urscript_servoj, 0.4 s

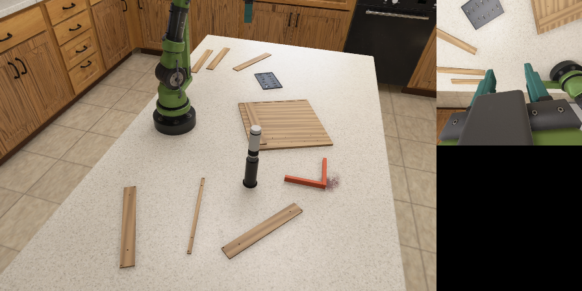R joints -54 11 7 78 -38 111 12, 198 341 332, 0 0 -100, 22 -98 0, 52. Camera 465 -930 772, -22 72 -66, 95 30 1
servoj([-0.9416, 0.1900, 0.1279, 1.3602, -0.6599, 1.9450, 0.2116])
rq_move(114)

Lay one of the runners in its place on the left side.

servoj([-0.9301, 0.3322, 0.4096, 1.3586, -0.6831, 1.7800, 0.2464])
rq_move(116)
